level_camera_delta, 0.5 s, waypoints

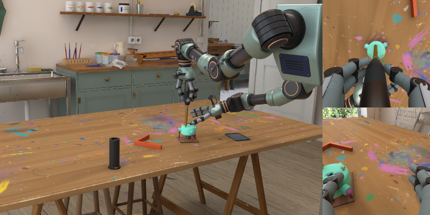R 168 470 1958, -91 40 12, 9 -10 99, 120, tips 0 -69 145, 12 68 147, -12 68 147. L 125 350 1850, 8 99 7, -70 0 71, 26, tips 0 22 146, 12 -19 147, -12 -22 147. Base. Camera 553, 1 21 98, 100 -3 0

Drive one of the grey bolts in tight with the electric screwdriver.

R501509499503500498499t500500501i500500500m500500500 L499501501500500500497t500499500i500500500m500503499 B500500500
